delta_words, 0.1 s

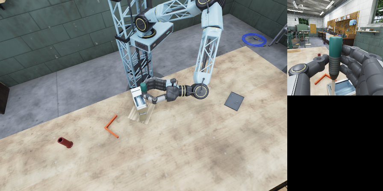R -49 610 448, -100 -4 5, 5 0 100, 25, tips 0 -26 175, 30 23 178, 0 23 178, -30 23 178. Base. Camera 970, -8 82 56, 100 10 0

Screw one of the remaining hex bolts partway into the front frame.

R left 1 near 1 tipaway 0 close 15t500522492i500487496m500489497r500487496 B500500500
